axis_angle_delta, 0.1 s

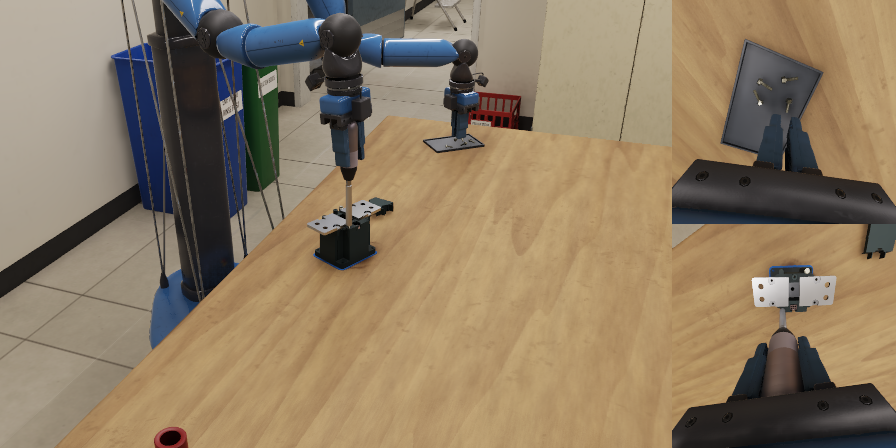R 698 -104 237, 8 2 -100, -22 98 1, 35. L 403 551 43, 0 1 -100, 98 -19 0, 11. Base. Camera 1642 -910 737, -69 56 -46, 64 77 -2

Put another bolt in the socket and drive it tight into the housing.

right position: -0.1 0.0 -0.6; rotation: 0.32 -0.91 -0.27 0.1; gripper: 2.6
left position: 0.0 0.0 0.0; rotation: 0.05 -1.00 -0.07 0.1
base: 0.0 0.0 0.0
